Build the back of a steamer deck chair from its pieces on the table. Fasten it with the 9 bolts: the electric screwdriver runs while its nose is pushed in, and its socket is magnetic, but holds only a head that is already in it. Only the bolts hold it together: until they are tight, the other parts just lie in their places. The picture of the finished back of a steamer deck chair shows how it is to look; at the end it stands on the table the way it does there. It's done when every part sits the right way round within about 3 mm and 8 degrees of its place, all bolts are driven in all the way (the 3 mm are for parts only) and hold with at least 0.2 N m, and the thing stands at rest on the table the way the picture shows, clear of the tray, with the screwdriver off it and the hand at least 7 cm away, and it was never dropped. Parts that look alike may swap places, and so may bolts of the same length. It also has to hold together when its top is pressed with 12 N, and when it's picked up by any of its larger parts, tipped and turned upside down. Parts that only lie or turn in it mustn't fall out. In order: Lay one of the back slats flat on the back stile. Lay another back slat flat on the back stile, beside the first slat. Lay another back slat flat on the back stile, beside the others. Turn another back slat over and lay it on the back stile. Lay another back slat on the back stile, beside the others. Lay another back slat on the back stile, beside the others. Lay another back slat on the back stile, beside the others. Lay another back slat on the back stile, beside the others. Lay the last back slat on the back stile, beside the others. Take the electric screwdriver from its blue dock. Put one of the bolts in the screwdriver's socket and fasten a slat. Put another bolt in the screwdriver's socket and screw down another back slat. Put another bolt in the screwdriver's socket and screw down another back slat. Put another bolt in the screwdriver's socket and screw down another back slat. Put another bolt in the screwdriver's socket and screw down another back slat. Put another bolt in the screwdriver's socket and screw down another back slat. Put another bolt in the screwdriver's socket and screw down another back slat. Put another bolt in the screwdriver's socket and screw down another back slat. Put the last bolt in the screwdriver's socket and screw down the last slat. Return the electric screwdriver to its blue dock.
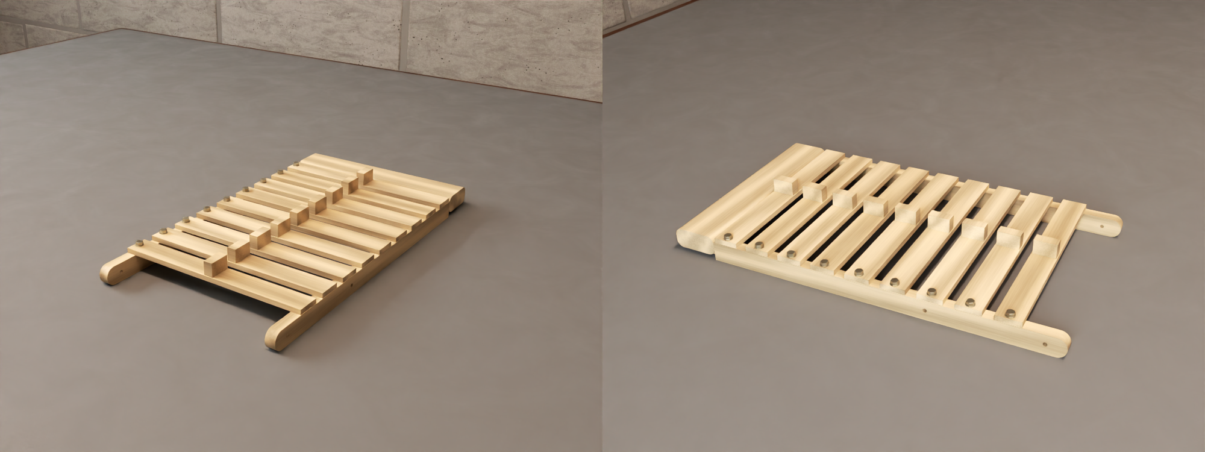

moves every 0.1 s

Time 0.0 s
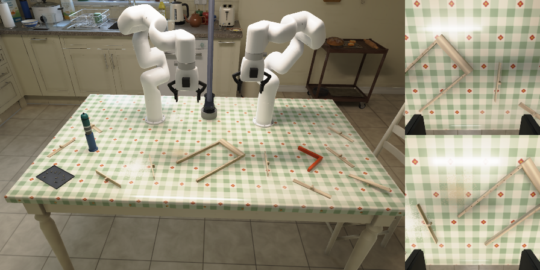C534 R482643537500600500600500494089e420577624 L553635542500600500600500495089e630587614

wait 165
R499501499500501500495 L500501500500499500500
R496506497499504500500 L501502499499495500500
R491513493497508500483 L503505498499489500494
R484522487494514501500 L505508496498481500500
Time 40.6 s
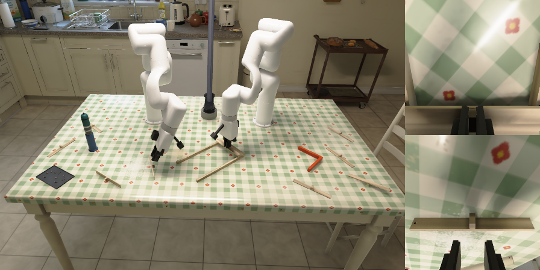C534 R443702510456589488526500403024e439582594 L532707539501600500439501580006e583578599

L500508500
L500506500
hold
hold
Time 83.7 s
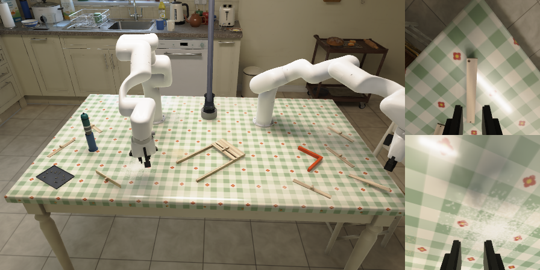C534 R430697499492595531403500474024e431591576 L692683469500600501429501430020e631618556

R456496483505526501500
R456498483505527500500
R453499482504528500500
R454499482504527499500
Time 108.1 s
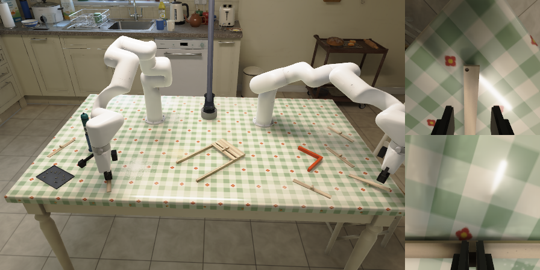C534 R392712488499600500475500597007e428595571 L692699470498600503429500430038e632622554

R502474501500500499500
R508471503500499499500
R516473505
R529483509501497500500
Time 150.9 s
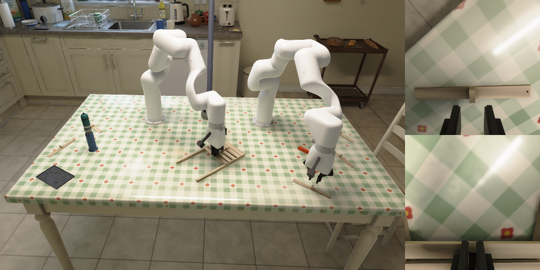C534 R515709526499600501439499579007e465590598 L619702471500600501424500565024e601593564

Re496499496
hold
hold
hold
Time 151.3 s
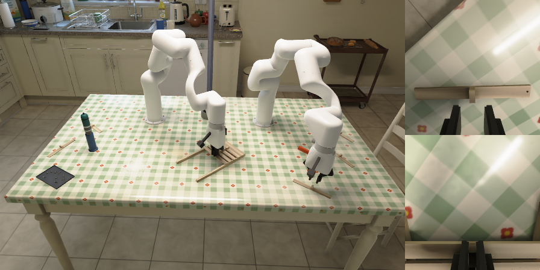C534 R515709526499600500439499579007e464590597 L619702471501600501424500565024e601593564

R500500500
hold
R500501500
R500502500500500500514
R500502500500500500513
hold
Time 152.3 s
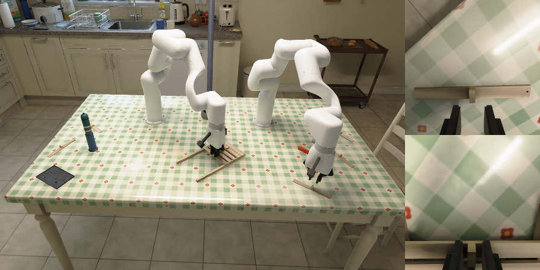C534 R515709526499600501439499579020e464590597 L619702471500600501424500565024e601593564

R500487499
R500482500
R501481500
R501484500
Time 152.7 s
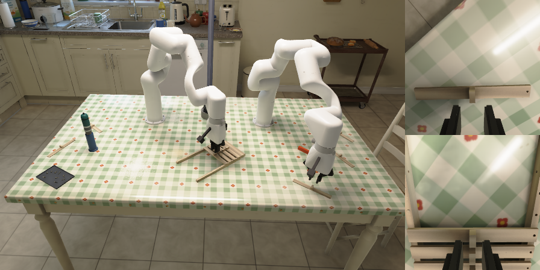C534 R515702526500600500439500579020e461588599 L619702471500600501424500565024e601593564

R500489500
R500492500
hold
hold
hold
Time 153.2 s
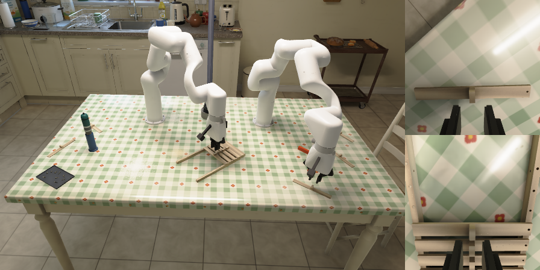C534 R515699526499600500439499579020e459587600 L619702471500600501424500565024e601593564

hold
Re493499493
hold
hold
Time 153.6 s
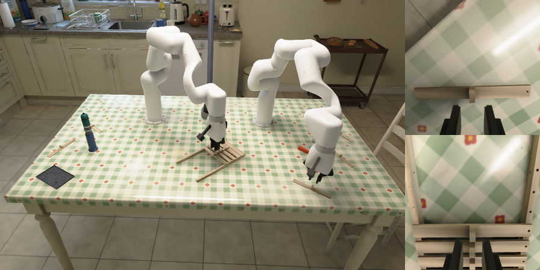C534 R515699526499600500439499579020e458586598 L619702471501600501424500565024e601593564

hold
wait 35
L500502500
L500508500499499500500
L500515500499498500500
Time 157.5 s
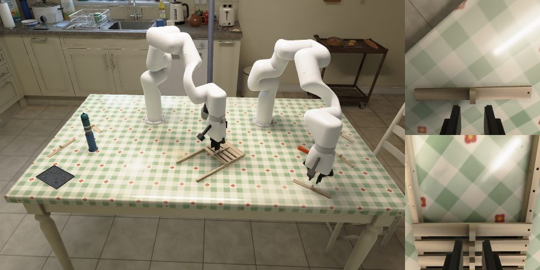C534 R515699526499600500439499579020e458586598 L619703471501600500424500565024e601594564

L501519501500498500500
L501517500500498500500
L500515500
L500513500500500500494
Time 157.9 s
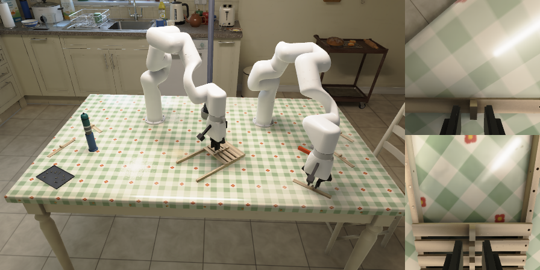C534 R515699526499600500439499579020e458586598 L619710471500600500422500563024e602596561

L500510501
L500506499499500500476
hold
hold
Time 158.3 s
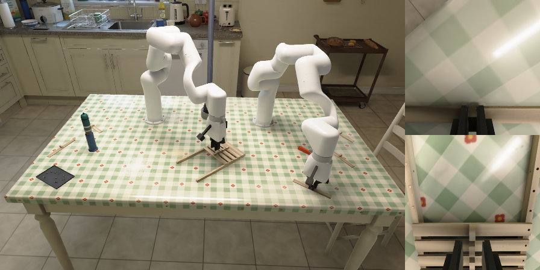C534 R515699526499600500439499579020e458586598 L619713471500600500422500563007e602597560

hold
hold
hold
hold
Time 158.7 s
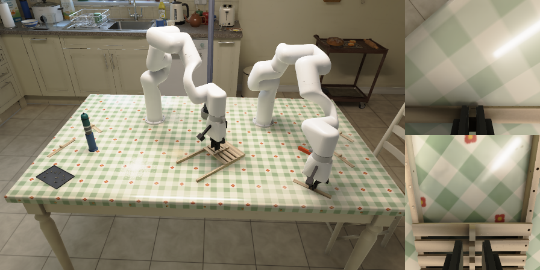C534 R515699526499600500439499579020e458586598 L619713471500600500422500563006e602597560

hold
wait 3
Le506500501
hold
hold
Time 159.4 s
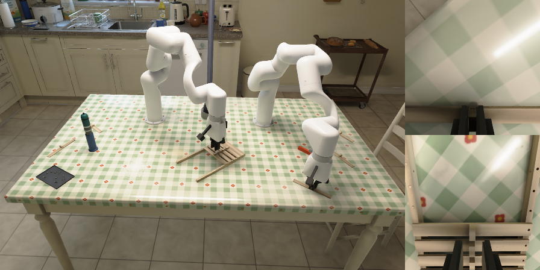C534 R515699526499600500439499579020e458586598 L619713471500600500422501563006e604597560

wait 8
R500498500
R499493500
R500484500
R500473499
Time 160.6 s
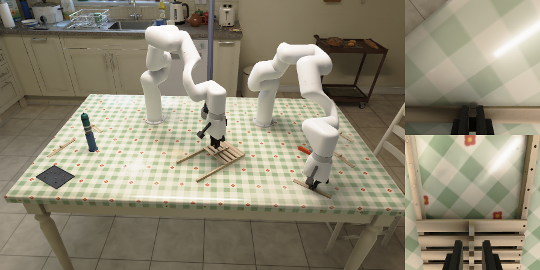C534 R515695526499600500439499579020e456585599 L619713471500600500422501563006e604597560

R501465499
R501458498
R501455500
R500454500
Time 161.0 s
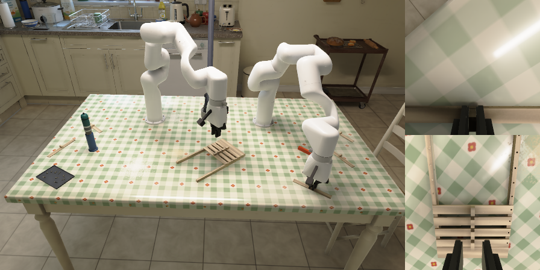C534 R515677526500600500439500579020e450582602 L619713471500600500422501563006e604597560

R500454500
R500454500
R500455501
R500458500
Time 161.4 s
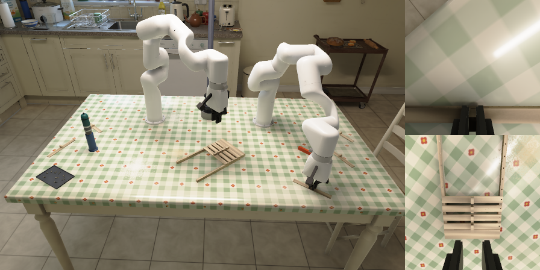C534 R515658526500600500439500579020e446580605 L619713471500600500422501563006e604597560

R500464500
R499475501
R499486501
R500495500
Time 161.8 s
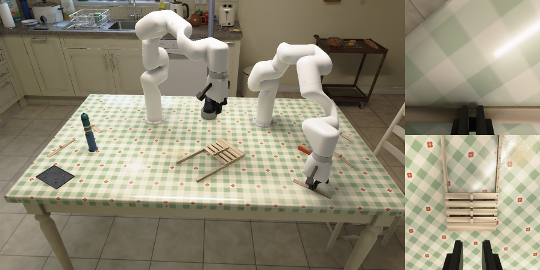C534 R515648526499600500439500579020e444580606 L619713471500600500422501563006e604597560

hold
hold
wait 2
R498500499
R492499495
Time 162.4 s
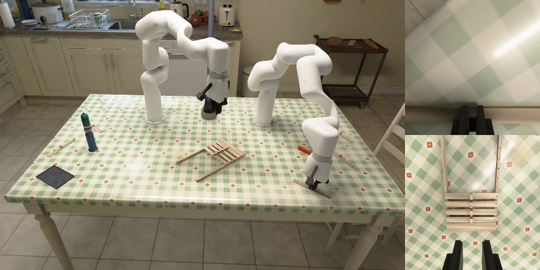C534 R514648526499600500439499579020e444580605 L619713471500600500422501563006e604597560

R482499488500499500500
R470498482501498499500
R459499478501496499500
R448498474500496499500
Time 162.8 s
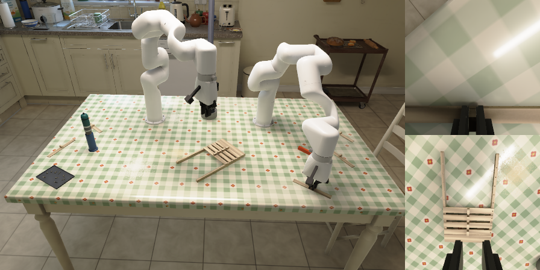C534 R500648518500600501436499577020e441579606 L619713471500600500422501563006e604597560

R438497473500495499500
R427497474500494498500
R419497478499493498500
R410497484498493499500e479497514
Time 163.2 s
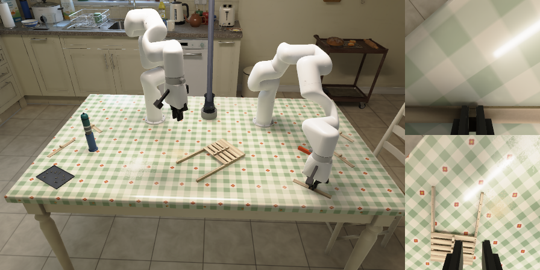C534 R468646509503600500429502570020e432578608 L619713471500600500422501563006e604597560

R405496491498492500500
R400497500498491501500e487498522
R395497509498492501500
R399498520498491502500e497500527
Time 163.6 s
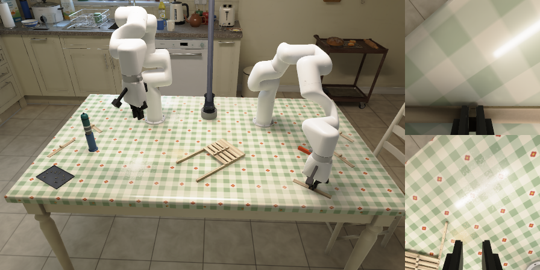C534 R426645511502600497421503561020e426577618 L619713471500600500422501563006e604597560

R397498530499492503500e504500527
R395499540500496503500e509501521
R396499549501501502500e511501515
R402498558501503501500e513501509
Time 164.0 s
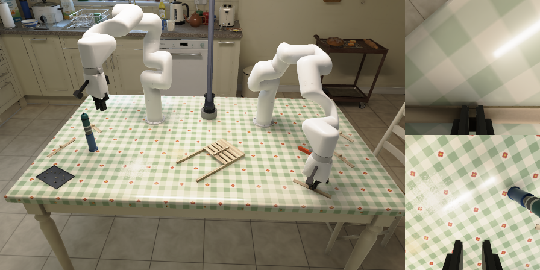C534 R382644530499600497418501557020e429577627 L619713471500600500422501563006e604597560

R414498565501503501500e514501506
R424498572501504501500e516501504
R436499576502504500500e516501500
R450499574e515501498
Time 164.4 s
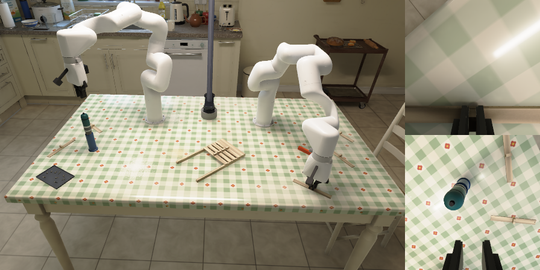C534 R352644561500600499420501561020e435577628 L619713471500600500422501563006e604597560

R461499572501503500500e515501497
R471499566e514501495
R479499558501502501500e511501494
R486500549502502500500e509501494
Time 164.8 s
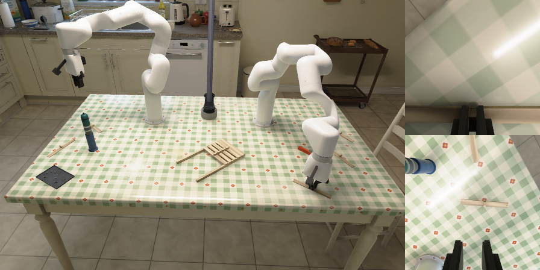C534 R341644589500600499422500563020e441578626 L619713471500600500422501563006e604597560

R491500540
R494499531501501500500e505501496
R497500519
R499500508
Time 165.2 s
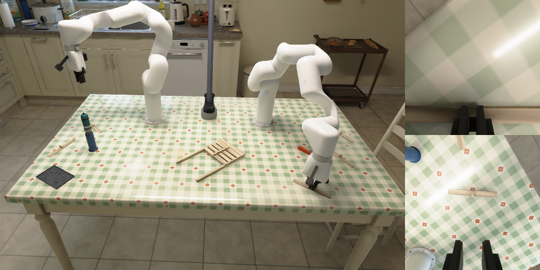C534 R340644600500600500423500564020e443578625 L619713471500600500422501563006e604597560

R500500503
hold
R500500500500501500500
hold
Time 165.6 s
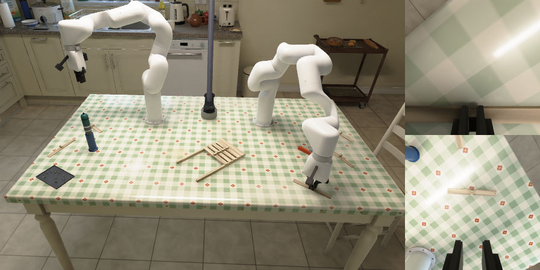C534 R340643600500600500423500564020e443578625 L619713471500600500422501563006e604597560

hold
hold
R500503500 L500498500
R500509500 L500494500
R500519500500500500504 L500485500
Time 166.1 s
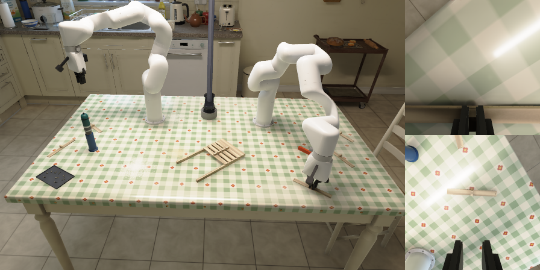C534 R339646600500600500424500564020e443578625 L619712471500600500422501563006e604597561

R500531500 L499476501
R501539500 L495471502501500501500
R501545500 L488473505501501501500
R501547499 L478479509501502500500
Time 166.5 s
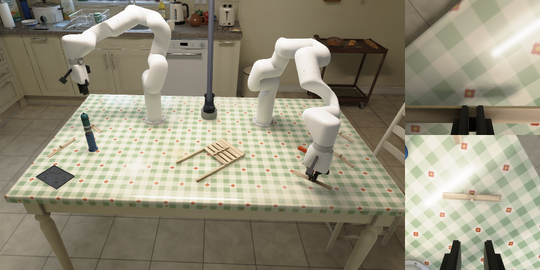C534 R340663600501600500423500564024e441578625 L616700473500600500423500564006e602592566

R502548499 L467487514
R502548499 L458493518501502500500
R501548499 L455495520500503500500
R500545498 L456495519500503500500
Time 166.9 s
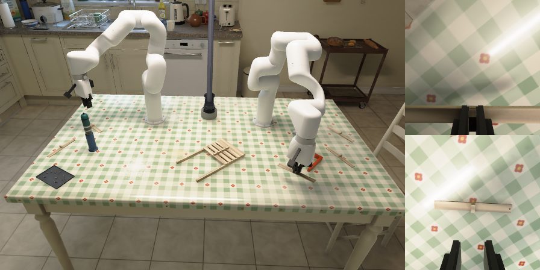C534 R340683600500600500424500564024e434577623 L599697481500600500425500566006e597587573

R500545499 L453497520500503500500
R500539500 L453497519500503500500
R499533501 L454498521500503500500
R500525501 L455497520500503500500
